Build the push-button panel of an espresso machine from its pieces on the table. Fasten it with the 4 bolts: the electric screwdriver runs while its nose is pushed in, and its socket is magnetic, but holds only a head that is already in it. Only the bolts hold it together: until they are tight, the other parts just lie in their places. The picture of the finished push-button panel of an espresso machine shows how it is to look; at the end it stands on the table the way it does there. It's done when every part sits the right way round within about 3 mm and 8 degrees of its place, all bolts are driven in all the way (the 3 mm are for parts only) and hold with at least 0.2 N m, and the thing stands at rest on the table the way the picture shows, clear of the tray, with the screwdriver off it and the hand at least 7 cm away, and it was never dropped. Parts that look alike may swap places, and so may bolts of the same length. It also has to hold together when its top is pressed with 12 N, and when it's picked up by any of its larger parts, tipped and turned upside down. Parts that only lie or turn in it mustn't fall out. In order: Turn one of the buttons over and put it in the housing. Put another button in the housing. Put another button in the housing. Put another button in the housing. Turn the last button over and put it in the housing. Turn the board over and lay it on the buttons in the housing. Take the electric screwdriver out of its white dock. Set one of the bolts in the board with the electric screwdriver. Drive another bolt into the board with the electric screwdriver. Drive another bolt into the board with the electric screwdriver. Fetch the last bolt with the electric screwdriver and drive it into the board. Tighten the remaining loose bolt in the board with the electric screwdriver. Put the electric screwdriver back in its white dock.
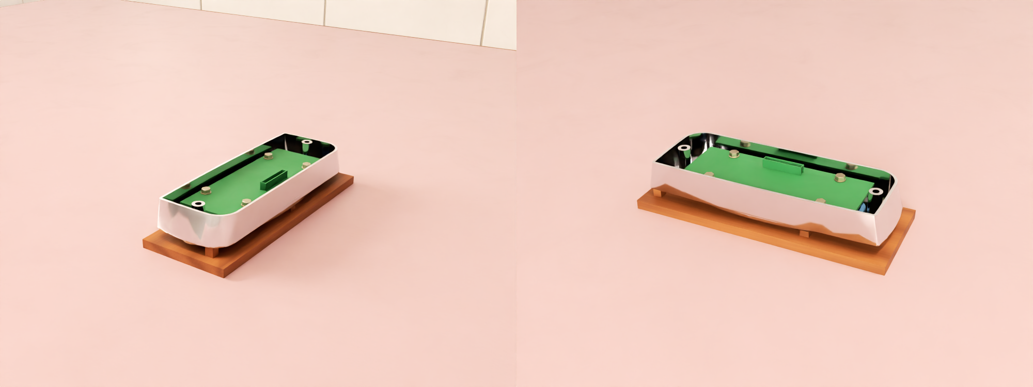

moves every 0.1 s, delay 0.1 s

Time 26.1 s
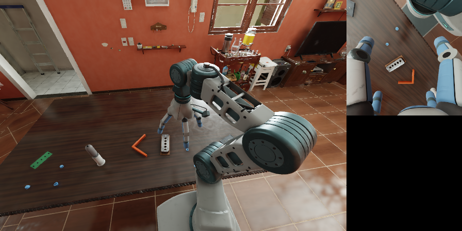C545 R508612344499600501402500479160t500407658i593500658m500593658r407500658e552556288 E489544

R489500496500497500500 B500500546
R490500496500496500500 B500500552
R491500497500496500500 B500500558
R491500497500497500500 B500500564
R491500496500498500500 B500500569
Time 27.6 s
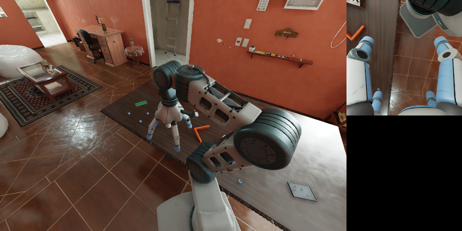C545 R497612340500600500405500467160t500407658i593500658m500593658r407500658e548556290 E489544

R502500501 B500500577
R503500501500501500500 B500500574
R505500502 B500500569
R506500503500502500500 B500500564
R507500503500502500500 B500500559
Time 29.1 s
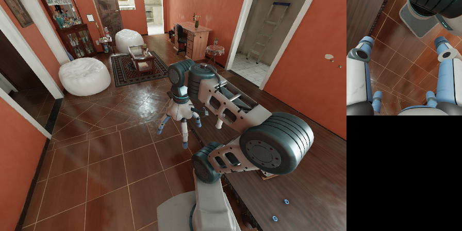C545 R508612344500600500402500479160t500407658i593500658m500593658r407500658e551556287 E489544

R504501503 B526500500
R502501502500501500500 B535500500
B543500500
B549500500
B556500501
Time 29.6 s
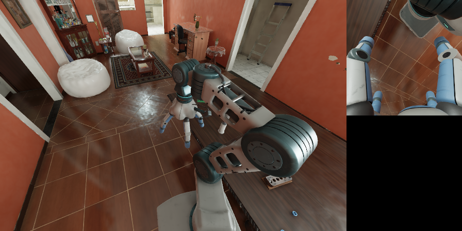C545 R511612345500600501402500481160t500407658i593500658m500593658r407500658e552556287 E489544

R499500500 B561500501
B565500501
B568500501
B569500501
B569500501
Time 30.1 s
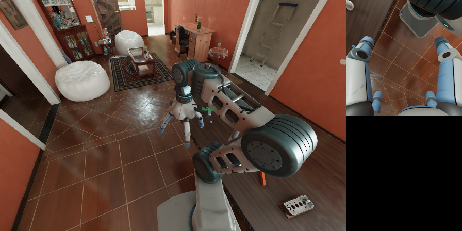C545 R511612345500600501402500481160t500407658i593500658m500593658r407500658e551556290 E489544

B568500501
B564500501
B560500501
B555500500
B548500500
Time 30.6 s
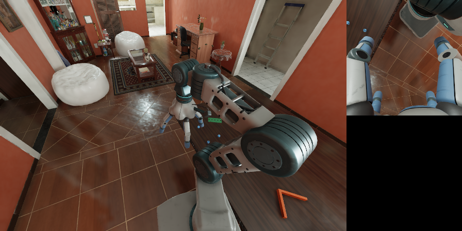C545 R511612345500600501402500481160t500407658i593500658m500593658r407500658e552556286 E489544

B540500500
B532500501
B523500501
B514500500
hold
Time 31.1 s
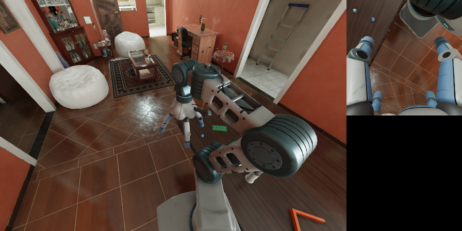C545 R511612345500600500402500481160t500407658i593500658m500593658r407500658e552556286 E489544

R502499499 B500500494
R505499501500501500500e504499501 B499500487
R509500503500503500500 B500500477
R512501504500504500500 B500500469
R513500503500504500500 B500500461
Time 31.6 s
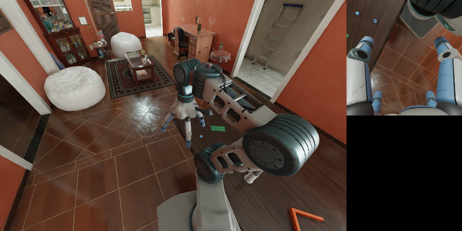C545 R512612346500600500401500483160t500407658i593500658m500593658r407500658e553556287 E489544

R512499502500503500500 B500500454
R512500503500503500500 B500500448
R511500502500503500500e505499498 B500500442
R510499501500503500500 B500500436
R510499502500503500500 B500500431
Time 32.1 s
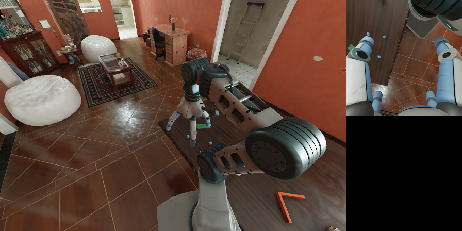C545 R519613347500600500401500489160t500407658i593500658m500593658r407500658e554556285 E489544

R509500502500503500500 B500500427
R507500501500503500500 B500500423
R507500500 B500500420
R506500501500502500500 B500500418
R504500501 B500500417
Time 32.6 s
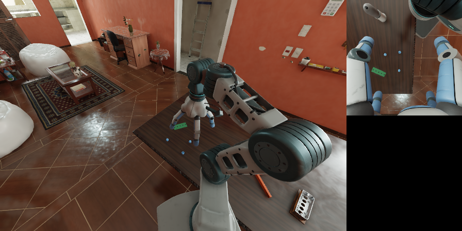C545 R523613348500600500400500494160t500407658i593500658m500593658r407500658e555556284 E489544

R503499500 B500500417
B500500417
B500500419
R499500500 B500500421
R497500500 B500500424
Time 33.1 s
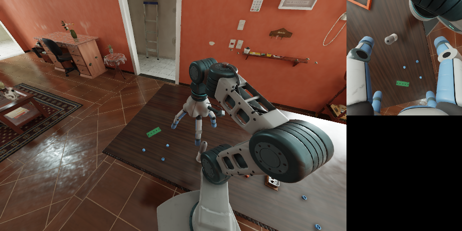C545 R525612348500600500400500495160t500407658i593500658m500593658r407500658e555556283 E489544

R495500499500499500500 B500500428
R494500499500498500500 B500500434
R493500499500498500500 B500500439
R492500499500498500500 B500500445
R491500498500497500500 B500500451
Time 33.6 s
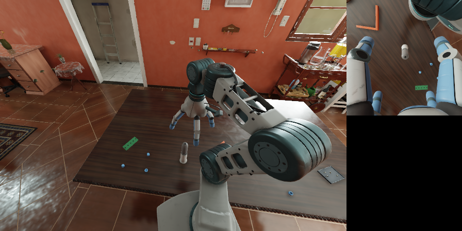C545 R522613348500600500400500493160t500407658i593500658m500593658r407500658e555556284 E489544

R490500498500497500500 B500500459
R490500498500497500500 B500500467
R489500498500497500500 B500500475
R488500497500496500500 B500500482
R487500497500496500500 B500500491
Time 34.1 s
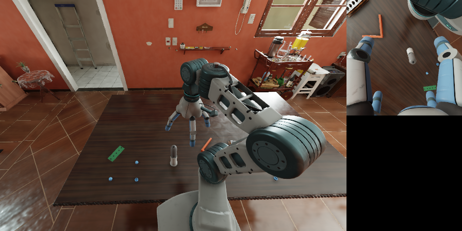C545 R517612347500600500401500488160t500407658i593500658m500593658r407500658e554556286 E489544

R488500497500496500500
R489500497500497500500
R492500498500498500500
R495500499
hold
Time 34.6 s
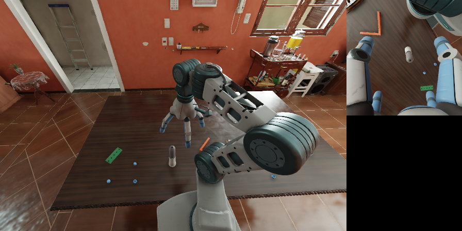C545 R511612345500600500402500482160t500407658i593500658m500593658r407500658e553556287 E489544

hold
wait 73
Ri503500499r497500499
Ri512500494r488500494
Ri519500490r481500490
Ri520500488r480500488
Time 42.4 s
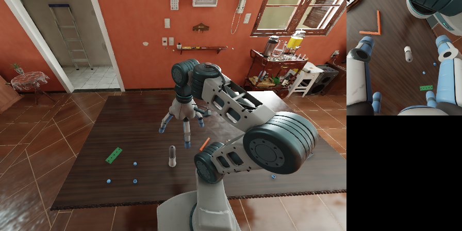C545 R511612345500600500402500482160t500407658i599500655m500593658r401500655e553556288 E489544

Ri518500488r482500488
Ri514500489r486500489
hold
Ri505500495r495500495
hold
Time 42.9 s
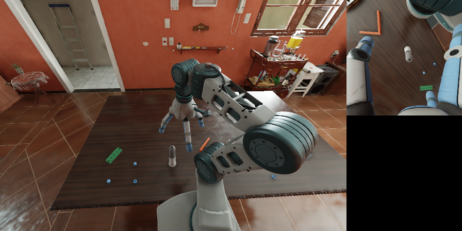C545 R511612345500600500402500482160t500407658i623500639m500593658r377500639e553556288 E489544

hold
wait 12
R495505500500499500500t500512500m500488500
R487513501500498500500e493500503
R477523501500496500500t500511500m500489500
R469531502501495500500t500510499m500490499
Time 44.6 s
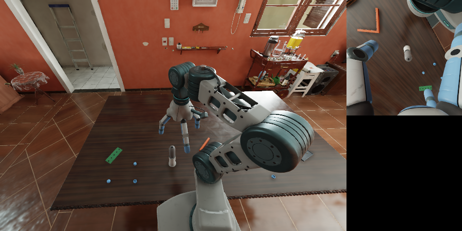C545 R507616345500600500402500480146t500418658i624500638m500583658r376500638e552556288 E489544

R465535502501494500500t500511500m500490500
R462537502501494500500t500511500m500489500
R461538500500494501500t500512500m500489500
R462539499500494501500t500511500m500489500
R463539500500493501500t500511500m500489500
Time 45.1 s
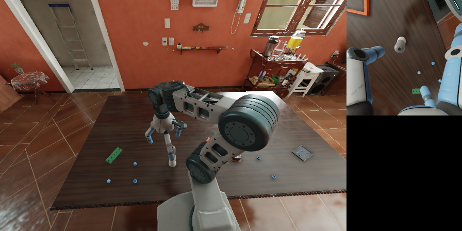C545 R488635346500600500405500469115t500434658i624500638m500568658r376500638e541553298 E489544

R462539502501493501500t500512500m500489500
R461539502501494501500t500512500m500489500
R460539501501494501500t500512500m500489500
R460538500501494501500t500512500m500488500
R460537500501494501500t500513500m500488500
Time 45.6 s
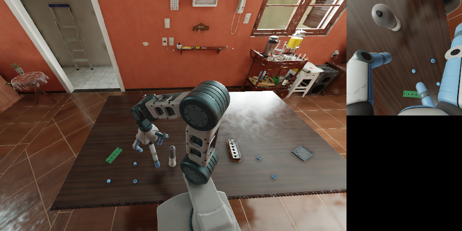C545 R468656346500600500409500458081t500452658i624500638m500552658r376500638e520552310 E489544

R462537501500494501500t500513500m500487500
R464540501500494501500t500513500m500487500
R467541501501495501500t500513500m500487500
R470539500501495501500t500513500m500487500
R475534500501496501500t500511499m500486499
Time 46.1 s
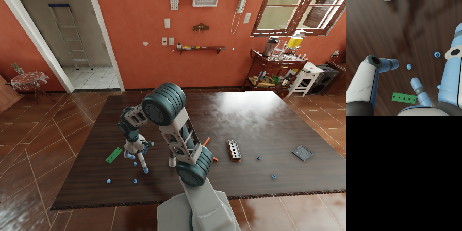C545 R449677346500600500414500449042t500473658i624500638m500534658r376500638e494559320 E489544

R481528501500497501500t500506499m500486499
R488518501500498501500t500504498m500493497
R495508500t500513494i497500502m500482491r503500502
Rt500522488i494500505m500472482r506500505
Rt500522487i493500506m500470480r507500506
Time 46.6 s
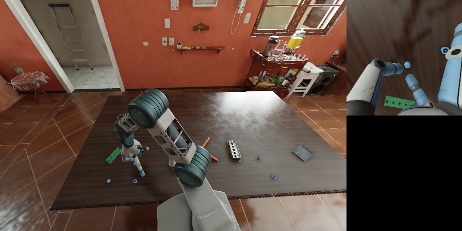C545 R442687346500600500416500445000t500492652i621500640m500509650r379500640e482566324 E489544

Rt500512493i493500505m500482488r507500505
Rt500507496i493500505m500488493r507500505
Rt500506497i493500505m500491495r507500505
Rt500504498i493500505m500492496r507500505
Rt500503499i493500505m500494497r507500505
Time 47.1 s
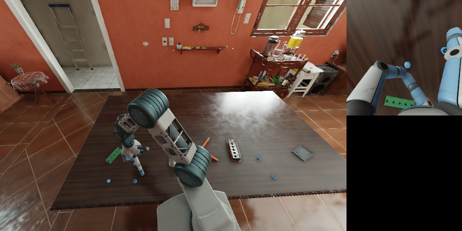C545 R442687346499600500416500446000t500493652i611500648m500507650r389500648e482566324 E489544

Rt500502499i493500504m500496498r507500504
Rt500501500i493500504m500498499r507500504
Rt500490505i514500490m500511507r484500489
Rt500490505i515500490
Ri514500490
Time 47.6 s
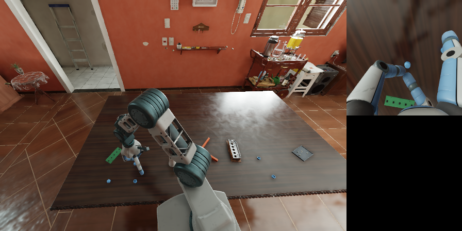C545 R442687346499600500416500446010t500485656i615500646m500514655r384500645e482566324 E489544

Ri509500492r492500493
hold
hold
hold
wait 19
R499504499
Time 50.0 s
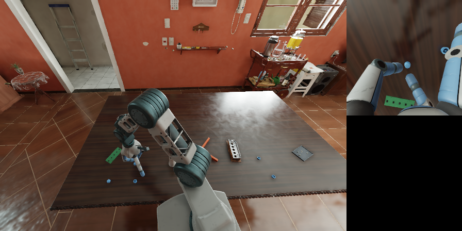C545 R442687346499600500416500446017t500483657i624500638m500518657r376500638e482566324 E489544

R496511497
R494518495
R495520496
R497517497
R498511499501500501500
